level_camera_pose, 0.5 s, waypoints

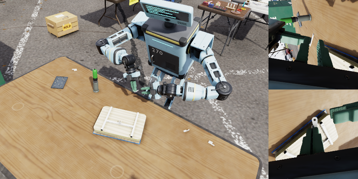R 69 936 1087, 25 87 -43, 81 -43 -40, 2. L 130 933 1077, -80 44 41, 25 87 -43, 18. Base. Camera 1094, 5 65 76, 100 -7 0
R517734522525587457581457460002 L532733519420544541525587457018 B500500500

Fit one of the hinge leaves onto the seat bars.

R517734522525587457581457460000 L531734521419544540525587457018
